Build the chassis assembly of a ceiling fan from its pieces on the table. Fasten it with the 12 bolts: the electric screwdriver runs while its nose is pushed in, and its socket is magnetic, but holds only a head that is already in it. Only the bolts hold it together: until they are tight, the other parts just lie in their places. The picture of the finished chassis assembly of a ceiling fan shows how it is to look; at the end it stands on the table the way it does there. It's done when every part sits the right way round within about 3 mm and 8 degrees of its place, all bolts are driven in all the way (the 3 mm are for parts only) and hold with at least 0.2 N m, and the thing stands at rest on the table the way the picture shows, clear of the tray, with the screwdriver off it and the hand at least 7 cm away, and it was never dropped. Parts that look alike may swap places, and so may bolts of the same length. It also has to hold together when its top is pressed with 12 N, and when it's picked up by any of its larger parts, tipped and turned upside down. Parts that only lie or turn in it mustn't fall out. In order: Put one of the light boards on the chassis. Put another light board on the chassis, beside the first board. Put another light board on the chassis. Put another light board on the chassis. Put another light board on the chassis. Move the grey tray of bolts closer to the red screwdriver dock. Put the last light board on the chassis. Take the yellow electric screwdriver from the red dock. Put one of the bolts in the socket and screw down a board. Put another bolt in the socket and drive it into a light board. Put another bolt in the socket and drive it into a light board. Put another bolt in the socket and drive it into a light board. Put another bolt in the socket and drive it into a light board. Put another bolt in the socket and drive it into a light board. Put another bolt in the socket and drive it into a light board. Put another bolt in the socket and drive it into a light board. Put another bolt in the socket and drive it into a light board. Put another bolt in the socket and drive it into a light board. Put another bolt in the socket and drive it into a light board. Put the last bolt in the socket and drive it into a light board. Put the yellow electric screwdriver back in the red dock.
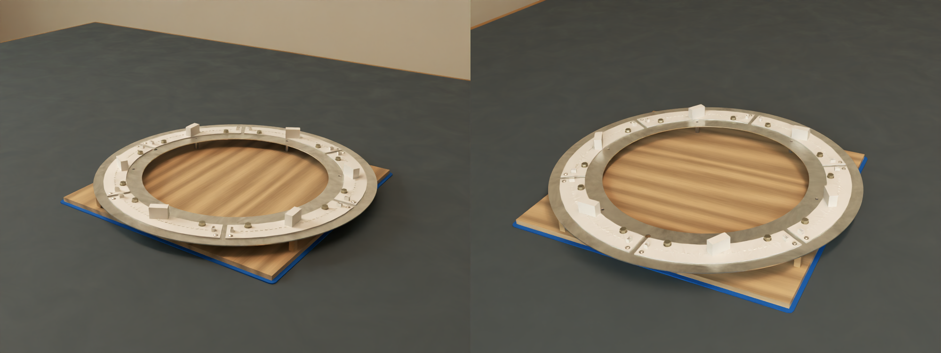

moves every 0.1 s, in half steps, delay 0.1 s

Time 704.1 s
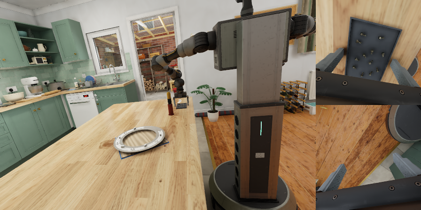C516 R725576570500600500422500437110e773482543 L538608592500600500598500480110e496503565

L500446496e488468496
L500452496
L502466498
L502482500
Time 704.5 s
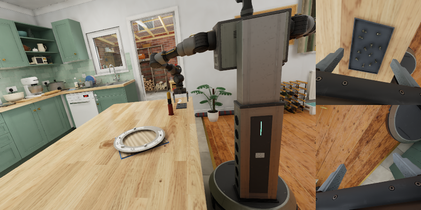C516 R725576570500600500422500437110e773482543 L538598592500600500598500480110e493497564

hold
hold
hold
hold
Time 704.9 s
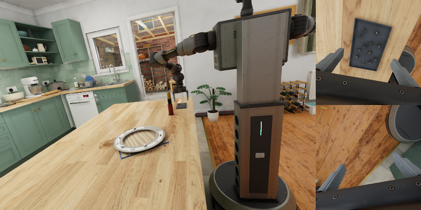C516 R725576570500600500422500437110e773482543 L538595592500600500598500480110e493496564

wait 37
L500500502500496500460
L500498510500486500460
L501498522500470500460
L500498540500450500500
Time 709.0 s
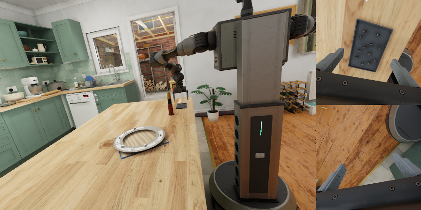C516 R725576570500600500422500437110e773482543 L538595594500600500600500492110e494497565

L500500554500434500500
L501502562500424500500
L503502564500420500460
L503502566500418502460
